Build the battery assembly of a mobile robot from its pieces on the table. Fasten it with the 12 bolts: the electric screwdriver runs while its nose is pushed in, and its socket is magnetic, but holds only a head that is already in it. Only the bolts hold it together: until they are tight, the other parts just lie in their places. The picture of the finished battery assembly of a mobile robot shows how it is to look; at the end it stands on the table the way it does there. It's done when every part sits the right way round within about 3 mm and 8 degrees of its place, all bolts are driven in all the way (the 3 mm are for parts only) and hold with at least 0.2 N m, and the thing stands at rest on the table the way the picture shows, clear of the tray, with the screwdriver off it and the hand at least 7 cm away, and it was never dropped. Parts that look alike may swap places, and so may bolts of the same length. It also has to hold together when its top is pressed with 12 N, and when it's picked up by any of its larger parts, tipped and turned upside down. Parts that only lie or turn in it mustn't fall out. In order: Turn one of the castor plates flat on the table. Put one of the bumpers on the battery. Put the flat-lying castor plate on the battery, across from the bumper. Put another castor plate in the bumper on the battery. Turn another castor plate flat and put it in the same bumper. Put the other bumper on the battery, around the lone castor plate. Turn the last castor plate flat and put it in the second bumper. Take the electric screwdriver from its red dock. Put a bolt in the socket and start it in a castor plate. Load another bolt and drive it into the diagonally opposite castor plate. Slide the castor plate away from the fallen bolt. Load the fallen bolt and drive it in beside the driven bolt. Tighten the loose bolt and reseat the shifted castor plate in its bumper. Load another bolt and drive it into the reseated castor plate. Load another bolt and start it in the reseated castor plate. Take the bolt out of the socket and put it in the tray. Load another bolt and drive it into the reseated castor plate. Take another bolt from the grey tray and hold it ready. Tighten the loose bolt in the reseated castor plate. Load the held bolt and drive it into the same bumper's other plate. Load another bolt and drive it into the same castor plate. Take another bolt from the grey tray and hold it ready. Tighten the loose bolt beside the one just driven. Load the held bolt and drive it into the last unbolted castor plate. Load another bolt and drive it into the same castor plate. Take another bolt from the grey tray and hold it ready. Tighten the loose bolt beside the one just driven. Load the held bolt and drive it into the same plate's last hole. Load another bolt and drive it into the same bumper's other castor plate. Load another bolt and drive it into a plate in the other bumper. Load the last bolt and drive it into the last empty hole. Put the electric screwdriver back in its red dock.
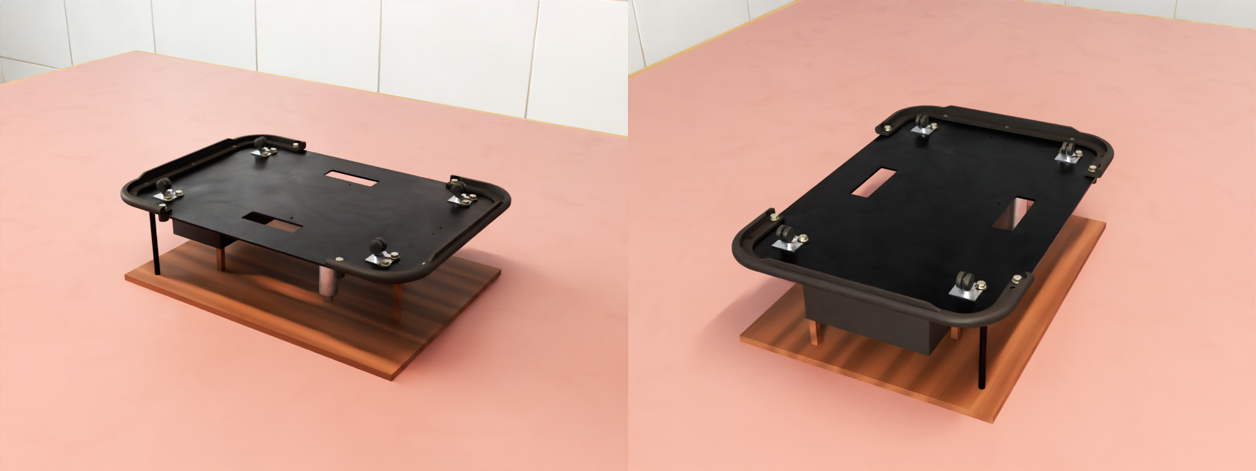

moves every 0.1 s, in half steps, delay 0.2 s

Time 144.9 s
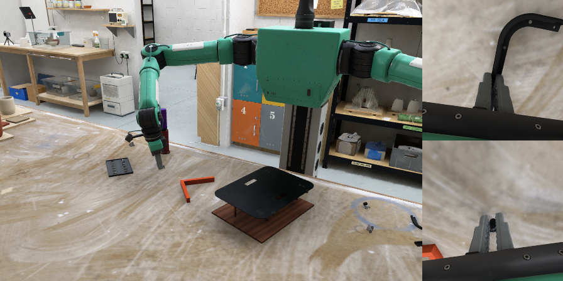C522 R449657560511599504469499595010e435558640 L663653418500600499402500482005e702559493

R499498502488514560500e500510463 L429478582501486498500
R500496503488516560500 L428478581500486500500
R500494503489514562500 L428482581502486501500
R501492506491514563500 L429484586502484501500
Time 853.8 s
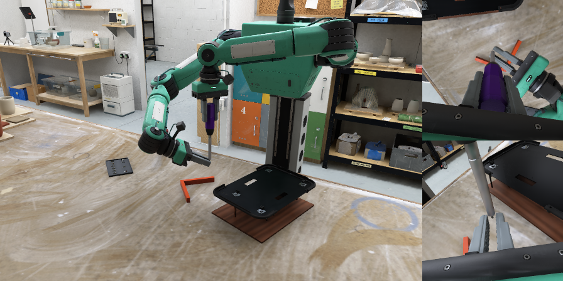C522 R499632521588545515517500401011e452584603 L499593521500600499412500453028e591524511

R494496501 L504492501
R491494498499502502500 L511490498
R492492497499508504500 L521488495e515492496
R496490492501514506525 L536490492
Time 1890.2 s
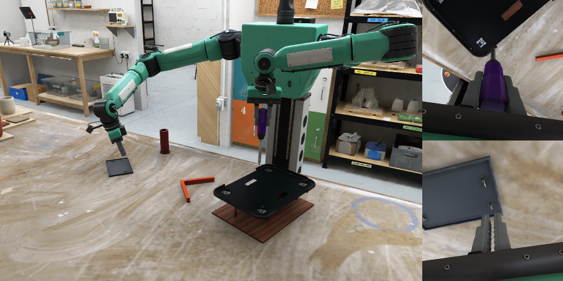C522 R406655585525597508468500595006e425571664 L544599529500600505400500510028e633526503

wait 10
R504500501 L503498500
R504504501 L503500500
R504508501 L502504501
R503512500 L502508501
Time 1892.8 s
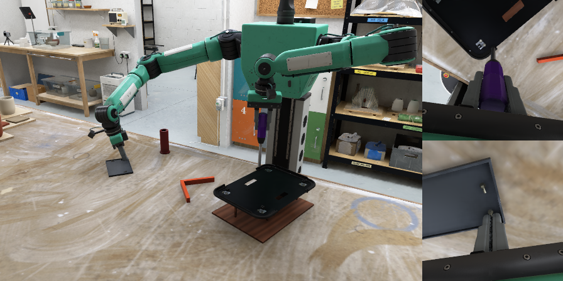C522 R407661585525597507469501595002e425574663 L544603529500600504400500510028e632528503

R502500501500500500506 L505498496
L509496502
L504496505
L498498503498500499500
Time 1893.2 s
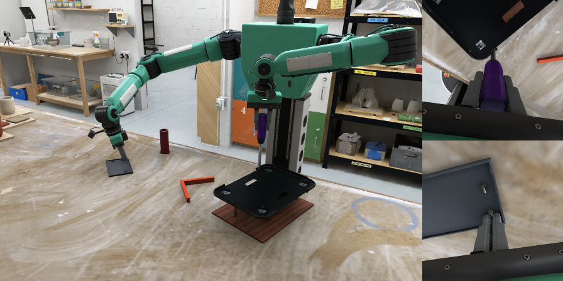C522 R407661585525597508469501595002e425574663 L544603529500600505400500510028e632529503

L497498500
L501498496
L506498499
L508498503
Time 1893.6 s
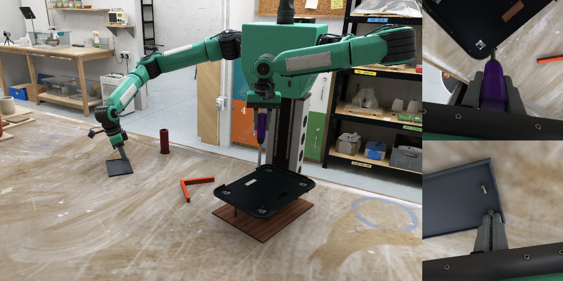C522 R407661585525597507469501595002e425574663 L544603529501600504400500510028e632528503

L502496504
L498496503
L499498502
L503498500
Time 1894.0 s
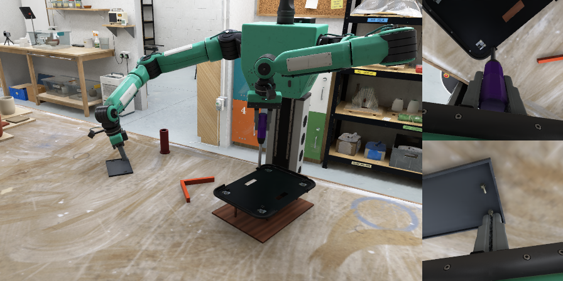C522 R407661585525597507469501595002e425574663 L544603529500600504400500510028e632529503

hold
L504498501
hold
hold
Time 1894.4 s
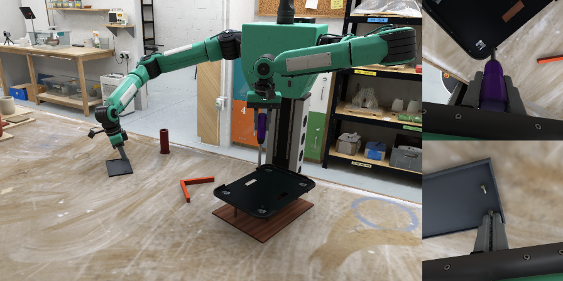C522 R407661585525597508469501595002e425574663 L544603529500600504400500510028e632529503

hold
hold
hold
hold
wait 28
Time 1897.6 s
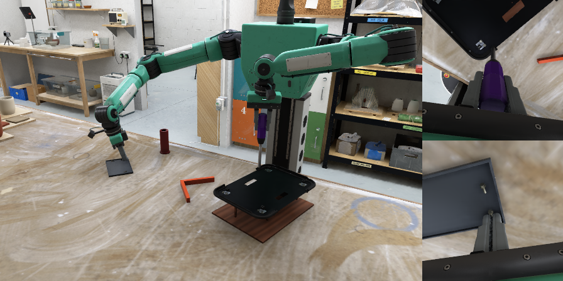C522 R407661585525597508469501595002e425574663 L544603529500600504400500510028e632529503

hold
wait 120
R504496501 L502500501
R504492501 L503502500
R504480501 L503504500
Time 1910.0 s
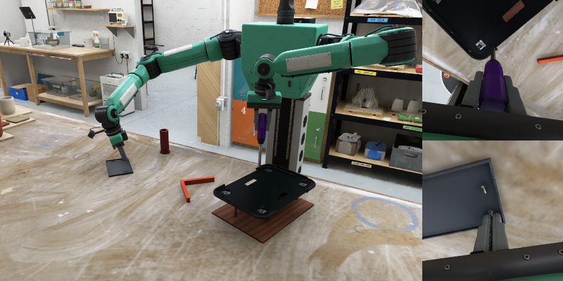C522 R407661585525597508469501595002e425574663 L544603529500600504400500510028e632529503

R507470498499496502500 L503506500
R513466492498490506500 L501508498
R521466485496484509500 L504510498e494500501
R528466476493476512500e494482498 L506508499
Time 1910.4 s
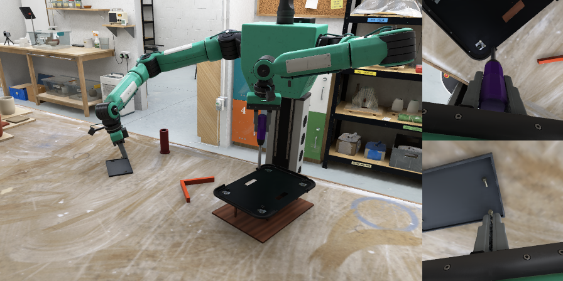C522 R408656585524597507467501594002e425572664 L544604529501600505400500510028e632529503

R539468467491468516500
R554474458486460519500 L503504502
R564482453482454521500
R568486451479450522500 L502504501
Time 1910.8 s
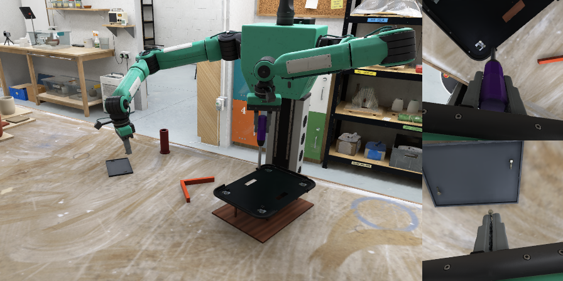C522 R415650579512599505448502586002e424569664 L544605529500600505400500510028e632529503

R567486450477448521500 L501504498
R568486448476448519500
R569486447473448517500 L506506499
R569484444470448513500 L504504501
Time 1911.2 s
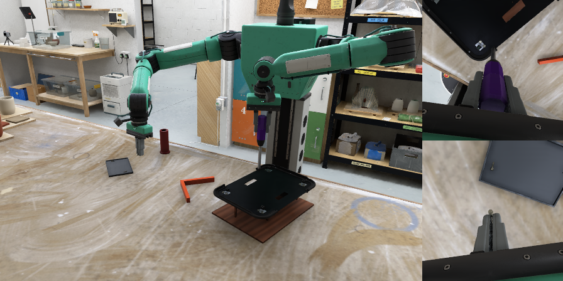C522 R429647568496599490420503559002e424568664 L544605529501600505400500510028e632529503

R570484442470448510500e502504487 L503504502
R574482440468446509500
R577480440468448506500
R577484443467448501500
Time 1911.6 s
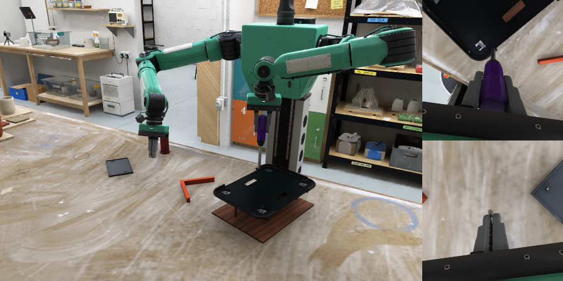C522 R444644556495594467403503523002e424570662 L544605529500600505400500510028e632529503

R579482444467448498500
R579480447468448496500e504508478
R581476448469448492500
R581478451470448487500
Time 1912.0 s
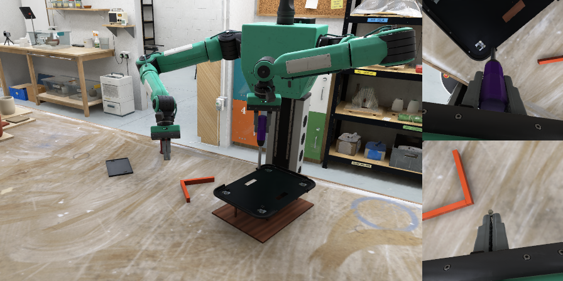C522 R461641543512584446402503483002e425573659 L544605529500600505400500510028e632529503

R582482453471448486500
R581480455472448484500
R581480455474448481500
R577480460477452481500
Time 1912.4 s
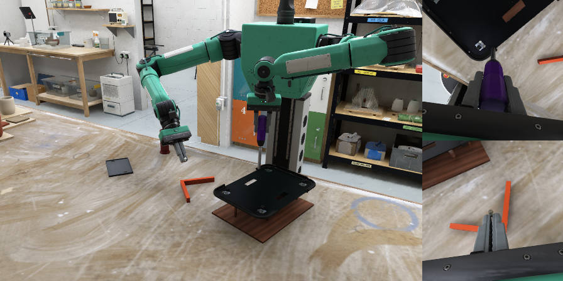C522 R478636532541568440416502446002e426575652 L544605529500600505400500510028e632529503

R567482467480458483500
R555484473484466485500
R543488479487472488500
R530492487492482491500 L502504501
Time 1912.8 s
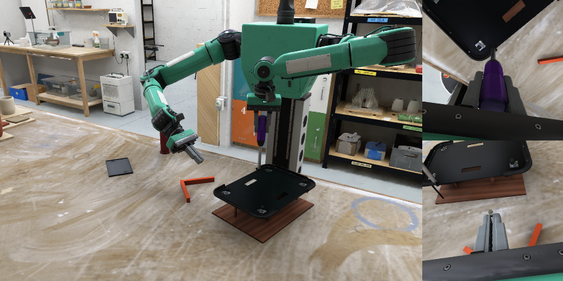C522 R493633524569552449440502420002e432587643 L544605529500600505400500510028e632529503

R518496493495490496500
R508498499
hold
hold
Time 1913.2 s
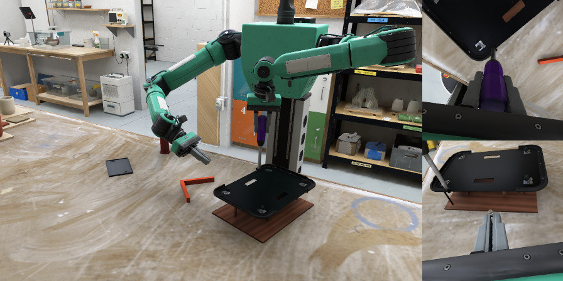C522 R499632521577545455450500414002e437593637 L544605529500600505400500510028e631529503

hold
hold
hold
hold
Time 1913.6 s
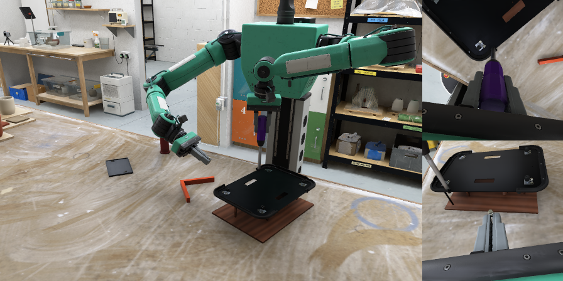C522 R499632521577545455450500414002e437593636 L544605529500600505400500510028e631529503

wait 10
L502506501
hold
L503506500
hold
L502506501
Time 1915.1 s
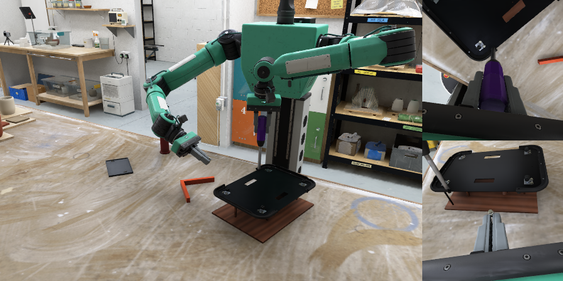C522 R499632521577545455449500414002e437593636 L544605529500600505400500510028e631529503

hold
L503506502
hold
L502506501
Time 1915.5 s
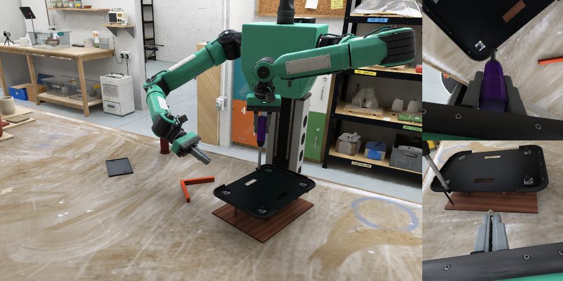C522 R499632521577545455450500414002e437593636 L544606529501600505400500510028e631529503

hold
hold
L502506501
hold
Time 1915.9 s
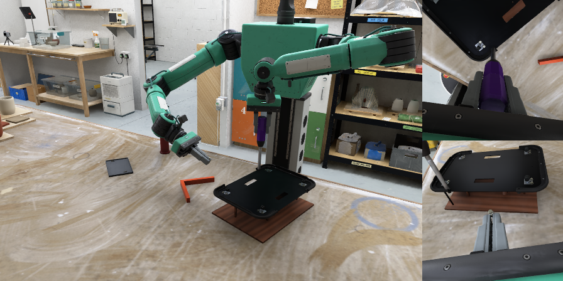C522 R499632521577545455450500414002e437593636 L544606529501600505400500510028e631529503

hold
L503506500
hold
hold
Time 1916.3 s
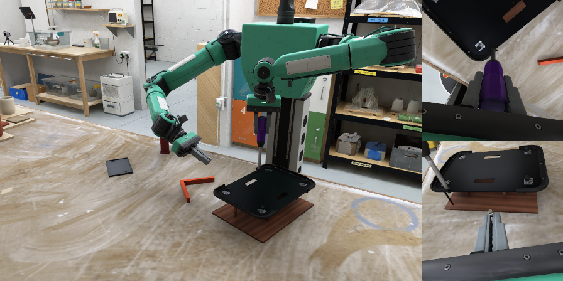C522 R499632521577545455450500414002e437593636 L544606529500600505400500509028e631529503

hold
L502508501
hold
hold
hold
